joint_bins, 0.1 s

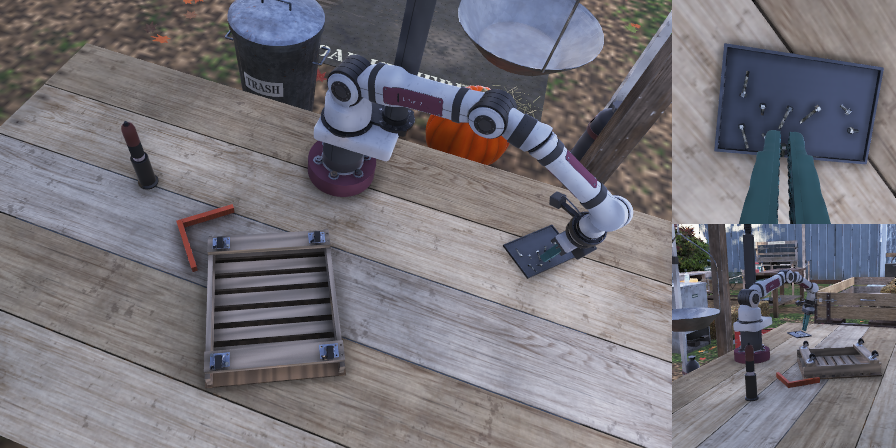R joints -77 70 45 -15 86 0, 82 525 39, -19 -7 -98, -73 68 9, 6. Camera 806 200 986, -54 -13 -83, -33 94 7

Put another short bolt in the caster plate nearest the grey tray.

127 114 153 125 112 131 0
